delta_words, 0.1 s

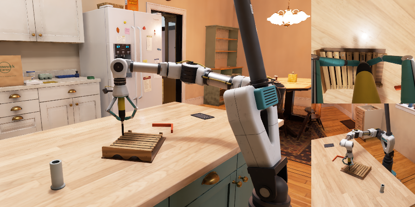R -173 344 1179, 1 100 3, 67 -3 74, 21, tips 0 -16 166, 15 9 166, -14 9 166. Base. Camera 446, 0 20 98, 100 1 0

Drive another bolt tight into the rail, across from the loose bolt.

R down 1 tipaway 0 close 14t500516490i471485477m526487481
